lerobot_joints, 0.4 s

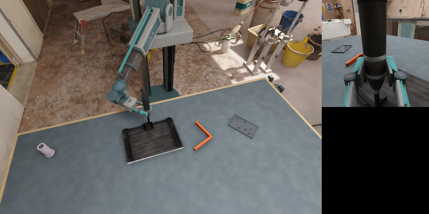R joints 44 63 80 80 93 -90 63, 611 -221 152, 70 71 5, 71 -71 0, 34. Torso joints 690. Base. Camera 1177 -277 909, -59 14 -79, 27 96 -3
{"j1.pos": 43.7, "j2.pos": 63.0, "j3.pos": 80.4, "j4.pos": 80.4, "j5.pos": 93.2, "j6.pos": -90.3, "j7.pos": 62.8, "grip.pos": 35, "t1.pos": 690.1, "forward.pos": 0.0, "left.pos": 0.0, "turn_left.pos": 0.0}

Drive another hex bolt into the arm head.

{"j1.pos": 43.7, "j2.pos": 62.7, "j3.pos": 81.5, "j4.pos": 81.5, "j5.pos": 93.3, "j6.pos": -90.4, "j7.pos": 62.4, "grip.pos": 0, "t1.pos": 690.1, "forward.pos": 0.0, "left.pos": 0.0, "turn_left.pos": 0.0}
